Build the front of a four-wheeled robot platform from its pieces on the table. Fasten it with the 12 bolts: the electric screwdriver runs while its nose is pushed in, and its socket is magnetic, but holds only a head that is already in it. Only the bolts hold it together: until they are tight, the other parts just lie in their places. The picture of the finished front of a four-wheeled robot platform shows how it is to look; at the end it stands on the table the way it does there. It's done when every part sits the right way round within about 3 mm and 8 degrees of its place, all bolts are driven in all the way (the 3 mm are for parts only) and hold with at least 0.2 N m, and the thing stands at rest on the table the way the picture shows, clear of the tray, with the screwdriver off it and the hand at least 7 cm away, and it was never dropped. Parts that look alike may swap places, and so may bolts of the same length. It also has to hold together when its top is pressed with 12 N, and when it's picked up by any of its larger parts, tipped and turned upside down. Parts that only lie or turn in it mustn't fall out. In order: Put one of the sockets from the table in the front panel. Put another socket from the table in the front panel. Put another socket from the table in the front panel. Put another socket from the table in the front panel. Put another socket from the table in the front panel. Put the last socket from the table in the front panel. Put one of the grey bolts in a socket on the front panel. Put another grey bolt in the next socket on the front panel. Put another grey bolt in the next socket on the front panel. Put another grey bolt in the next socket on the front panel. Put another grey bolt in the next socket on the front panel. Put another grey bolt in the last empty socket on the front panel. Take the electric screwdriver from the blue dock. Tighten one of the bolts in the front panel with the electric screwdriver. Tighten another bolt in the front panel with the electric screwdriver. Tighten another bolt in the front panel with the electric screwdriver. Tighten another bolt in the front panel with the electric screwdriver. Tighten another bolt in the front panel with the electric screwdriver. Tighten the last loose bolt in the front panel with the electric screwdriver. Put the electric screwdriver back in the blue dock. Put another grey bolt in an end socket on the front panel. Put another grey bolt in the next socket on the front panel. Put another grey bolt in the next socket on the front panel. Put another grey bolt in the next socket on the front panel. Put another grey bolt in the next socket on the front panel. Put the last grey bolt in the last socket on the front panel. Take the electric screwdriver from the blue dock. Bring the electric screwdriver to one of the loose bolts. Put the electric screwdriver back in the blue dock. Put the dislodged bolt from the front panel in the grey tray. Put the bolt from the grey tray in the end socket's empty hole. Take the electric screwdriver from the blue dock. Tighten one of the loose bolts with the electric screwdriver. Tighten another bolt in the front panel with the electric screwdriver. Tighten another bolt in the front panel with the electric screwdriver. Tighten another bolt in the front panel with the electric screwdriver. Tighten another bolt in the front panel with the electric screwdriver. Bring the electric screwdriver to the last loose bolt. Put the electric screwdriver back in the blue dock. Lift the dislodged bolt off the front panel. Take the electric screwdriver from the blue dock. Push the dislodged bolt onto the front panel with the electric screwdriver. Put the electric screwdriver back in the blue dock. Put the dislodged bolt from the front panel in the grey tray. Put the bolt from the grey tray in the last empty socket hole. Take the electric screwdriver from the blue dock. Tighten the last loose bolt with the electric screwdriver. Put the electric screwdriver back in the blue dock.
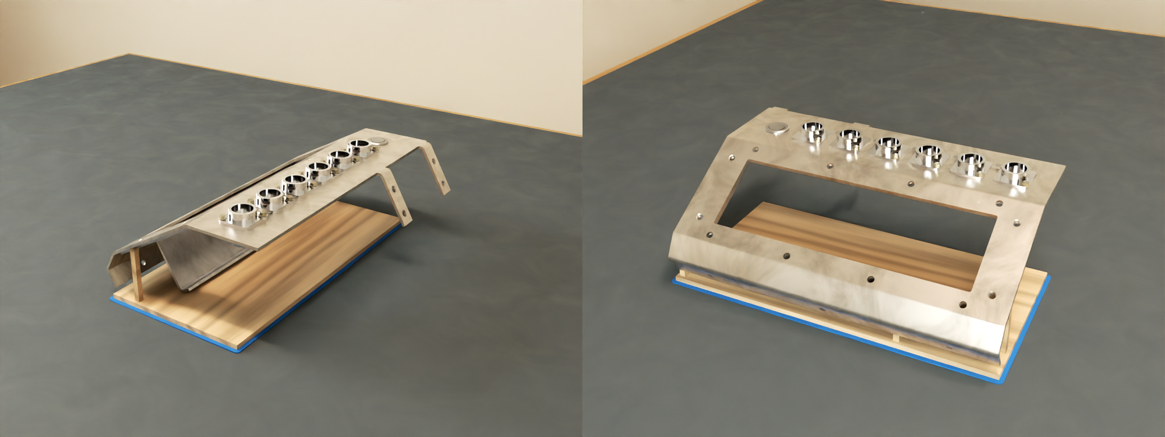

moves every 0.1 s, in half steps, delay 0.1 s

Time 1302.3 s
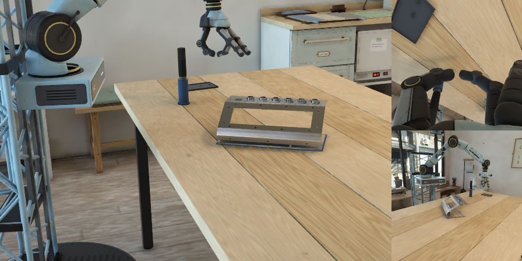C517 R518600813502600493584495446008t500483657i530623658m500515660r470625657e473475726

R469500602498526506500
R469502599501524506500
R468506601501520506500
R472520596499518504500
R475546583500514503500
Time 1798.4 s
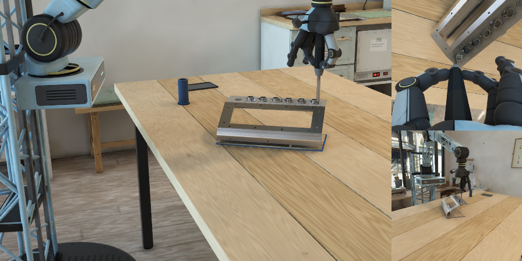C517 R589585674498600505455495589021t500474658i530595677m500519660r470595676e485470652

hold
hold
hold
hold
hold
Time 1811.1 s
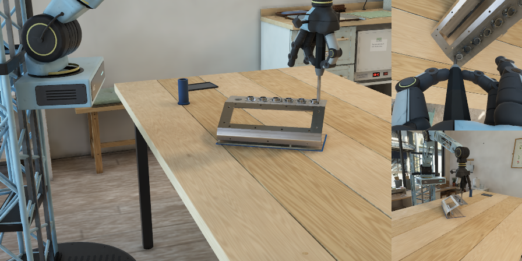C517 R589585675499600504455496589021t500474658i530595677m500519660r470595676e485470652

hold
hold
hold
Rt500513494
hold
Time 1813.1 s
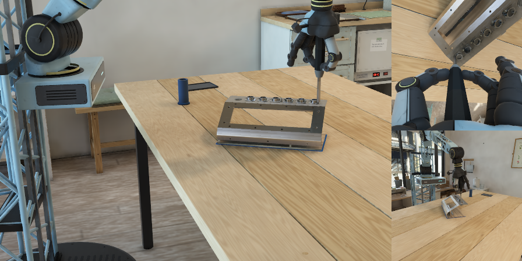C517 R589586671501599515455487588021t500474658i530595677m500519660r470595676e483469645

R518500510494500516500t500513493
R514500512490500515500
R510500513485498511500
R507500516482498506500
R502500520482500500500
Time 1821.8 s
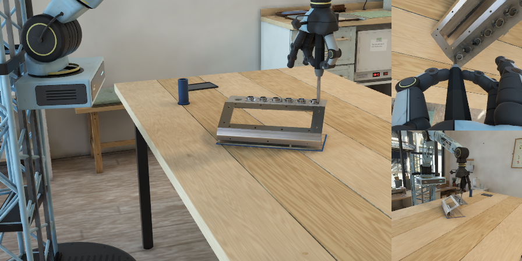C517 R589586675500600504454497589021t500474658i530595677m500519660r470595676e485470652

R500504500
R500506500
R500506500
R500506500
R500506500
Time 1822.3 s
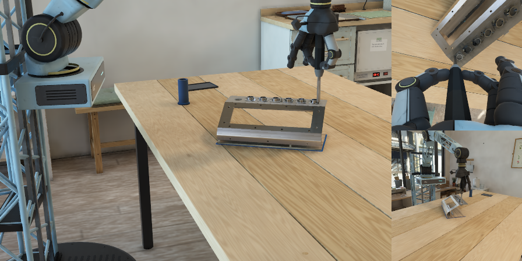C517 R589586675500600504454497589021t500474657i530595677m500519660r470595676e485470652

hold
Rt500512495
hold
hold
R500506500
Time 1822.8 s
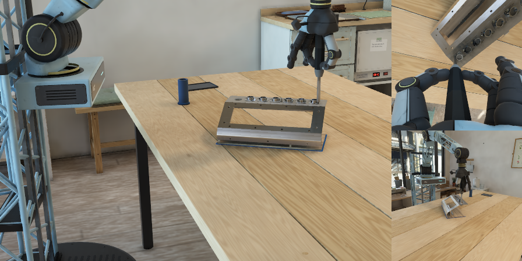C517 R589586675500600504454497589021t500474657i530595677m500519660r470595676e485470652

hold
hold
hold
R498506499
hold
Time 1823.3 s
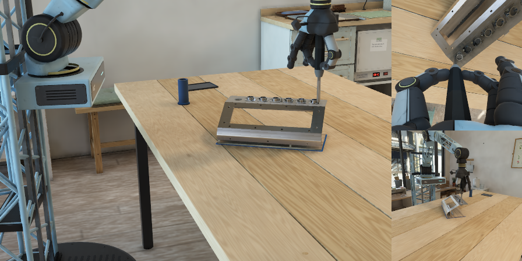C517 R589586675500600504454497589021t500474657i530595677m500519660r470595676e485470652

R501506498
R501506498
R500506500
hold
R500508500
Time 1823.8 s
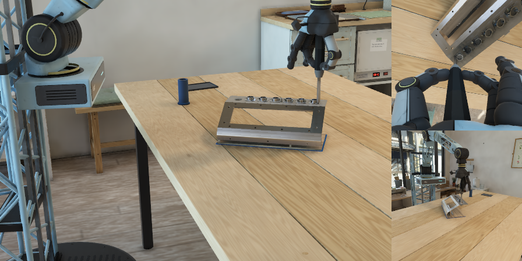C517 R589587675500600504454497589021t500474657i530595677m500519659r470595676e485470651

hold
hold
hold
R499506502
hold
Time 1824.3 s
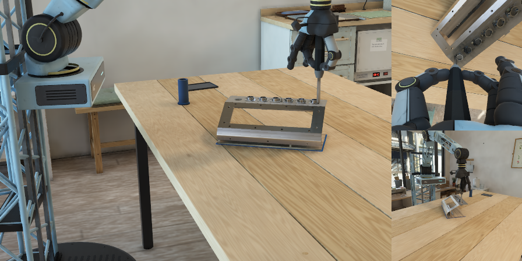C517 R589587675500600504454497589021t500474657i530595677m500519659r470595676e485470651

R500506500
hold
hold
hold
hold
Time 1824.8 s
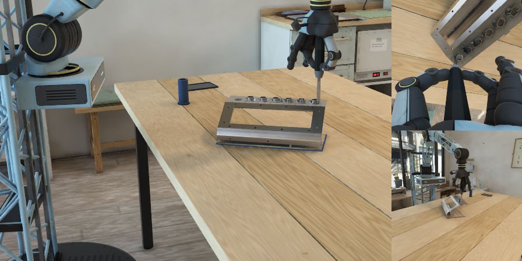C517 R589587675500600504454497589021t500474657i530595677m500519660r470595676e485470652

R500506500
hold
R500506500
hold
R500506500
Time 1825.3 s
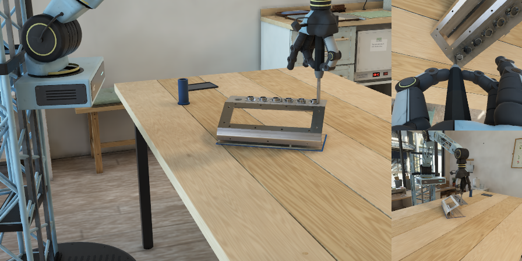C517 R589587675500600504454497589021t500474657i530595677m500519660r470595676e485470651

hold
R500506500
hold
R500508500
hold
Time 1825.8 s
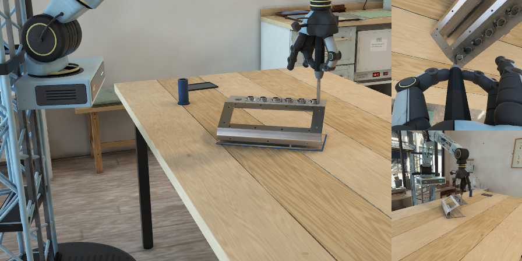C517 R589588675500600504454497589021t500474657i530595677m500519660r470595676e485470651

hold
hold
hold
hold
hold
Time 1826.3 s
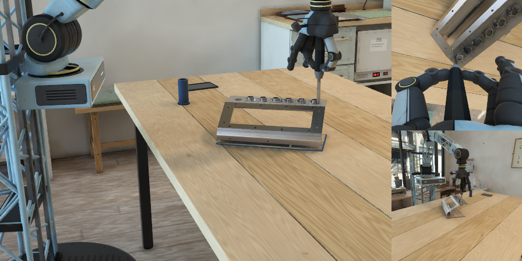C517 R589588675500600504454497589021t500474657i530595677m500519659r470595676e485470651

hold
hold
hold
hold
hold
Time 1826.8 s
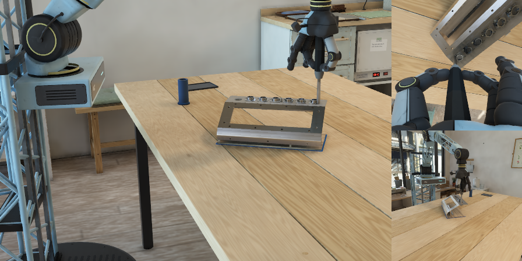C517 R589588675500600504454497589021t500474657i530595677m500519659r470595676e485470651

hold
hold
hold
hold
hold
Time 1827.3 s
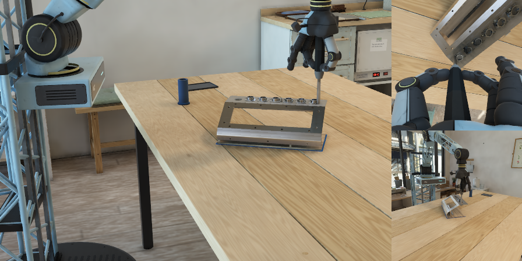C517 R589588675500600504454497589021t500474657i530595677m500519659r470595676e485470651

hold
hold
hold
hold
hold
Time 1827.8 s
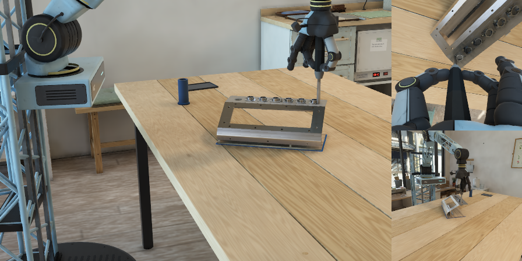C517 R589588675500600504454497589021t500474657i530595677m500519659r470595676e485470651

hold
hold
hold
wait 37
R500504500
R500498500
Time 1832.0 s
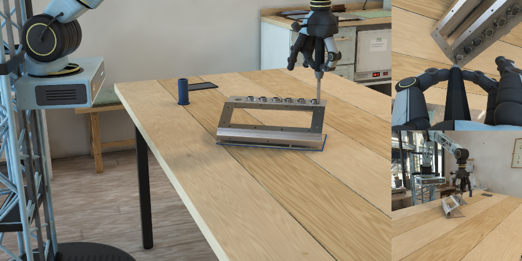C517 R589588675500600504454497589021t500474657i530595677m500519659r470595676e485470651

R500492500
R498482499
R498474499
R490472502
R481484507502500501500
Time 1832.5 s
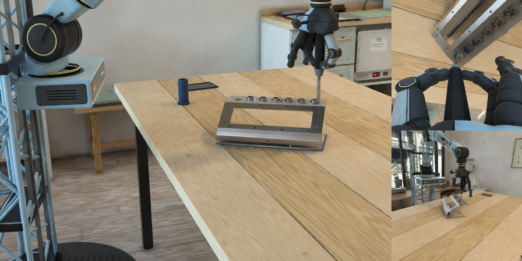C517 R589585675500600504454497589021t500474658i530595677m500519660r470595676e484469651

R474496509
R474500509
R481500507
R488500505
hold
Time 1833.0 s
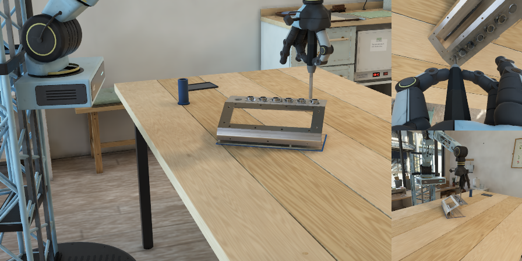C517 R583583677500600505454496589021t500474658i530595677m500519660r470595676e480465652

R497498500
hold
hold
hold
hold
hold
hold
hold
hold
hold
hold
hold
Rt500513494
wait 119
R497498500
R493498502
R487498503
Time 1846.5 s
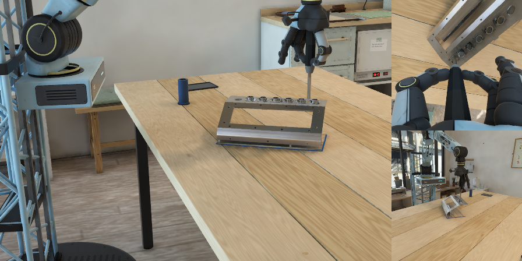C517 R582583677500600505454496589021t500474658i530595677m500519660r470595676e480465652

R486498504
R487500503
hold
R498502499
R500502500
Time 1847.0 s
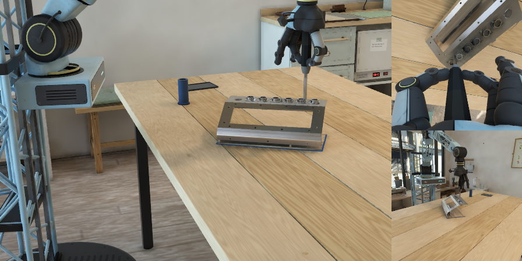C517 R580584677500600505454496589021t500474658i530595677m500519660r470595676e478463652

R499504502
R499502502
R500502500
R500502500
R500502500
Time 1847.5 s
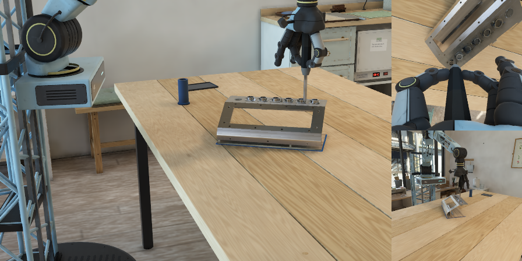C517 R580585678500600505454496589021t500474658i530595677m500519660r470595676e479463652

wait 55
Rt500513493
hold
hold
hold
R500498500500502497500
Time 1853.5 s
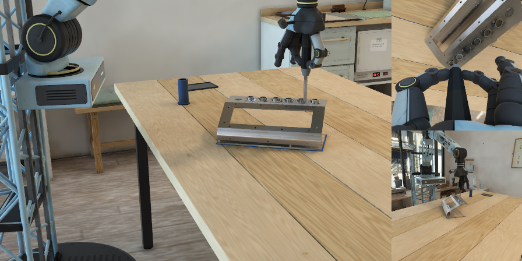C517 R580586678500600505454496589021t500474658i530595677m500519660r470595676e479464652

hold
R499498502500500500500
R500498500
hold
R500500500
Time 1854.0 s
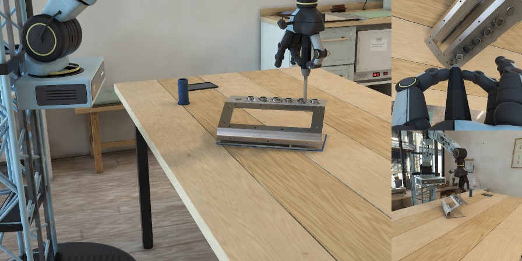C517 R580586678500600505455496589021t500474658i530595677m500519660r470595676e479464652

R500500500
hold
hold
hold
hold
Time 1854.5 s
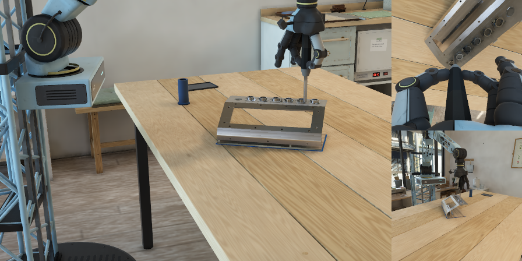C517 R580586678500600505455496589021t500474658i530595677m500519660r470595676e479464652

hold
hold
hold
hold
Rt500512494
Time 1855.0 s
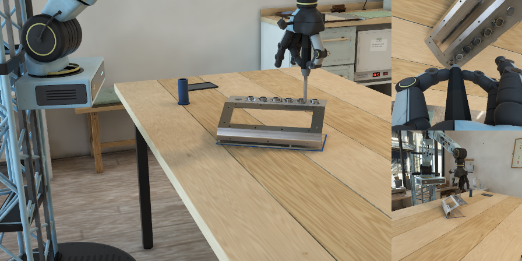C517 R580586678500600505455496589021t500474658i530595677m500519660r470595676e479464652

hold
hold
hold
hold
hold
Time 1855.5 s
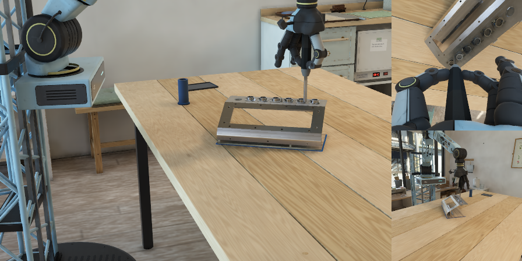C517 R580586678500600505455496589021t500474658i530595677m500519660r470595676e479464652

hold
hold
hold
hold
hold
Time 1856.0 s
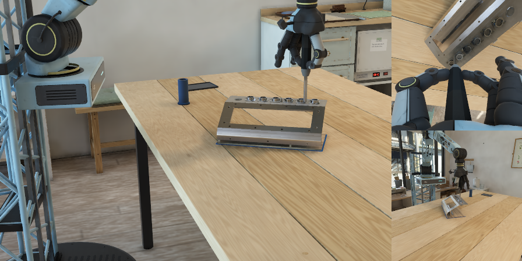C517 R580586678500600505455496589021t500474658i530595677m500519660r470595676e479464652

hold
hold
hold
hold
hold
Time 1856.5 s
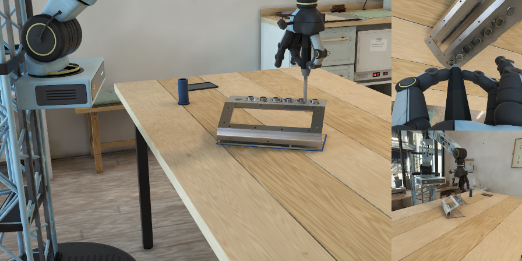C517 R580586678500600505455496589021t500474658i530595677m500519660r470595676e479464652

hold
hold
hold
hold
hold
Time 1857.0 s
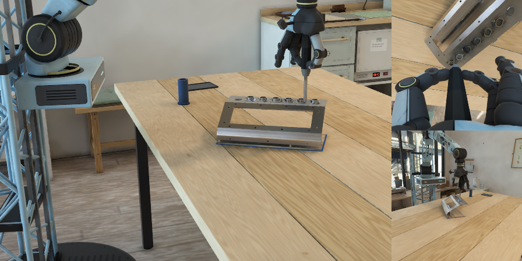C517 R580586678500600505455496589021t500474658i530595677m500519660r470595676e479464652

hold
hold
hold
hold
R500500500
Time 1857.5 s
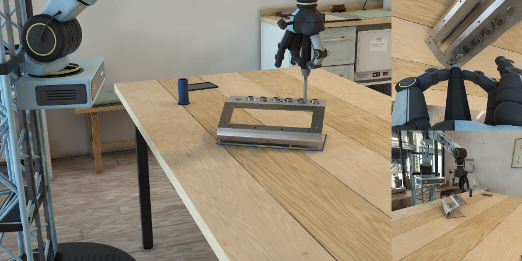C517 R580586678500600505455496589021t500474658i530595677m500519660r470595676e479464652

R500502500
R500504500
R500506500
R498508499
hold
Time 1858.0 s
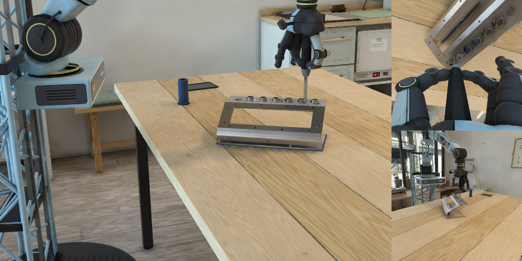C517 R580586678500600505455496589021t500474657i530595677m500519660r470595676e479464652

Rm500481490
hold
hold
R500506500
hold
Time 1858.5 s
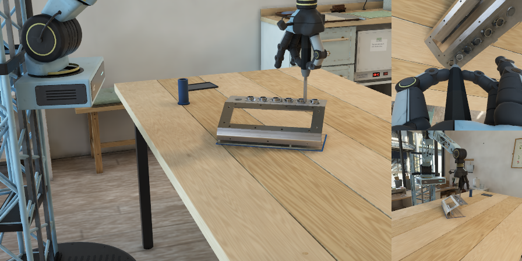C517 R580586678500600505455496589021t500474657i530595677m500519660r470595676e479464652

hold
R500506500
hold
hold
hold
